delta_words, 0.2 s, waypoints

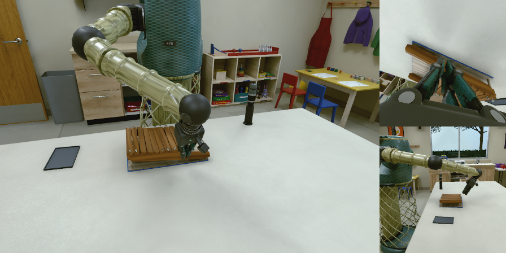R -12 435 686, -13 86 49, -93 7 -37, 6. Base. Camera 517, 1 45 89, 100 -2 0

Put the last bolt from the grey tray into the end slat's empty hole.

R left 2 down 1 away 6 close 6 B500500500
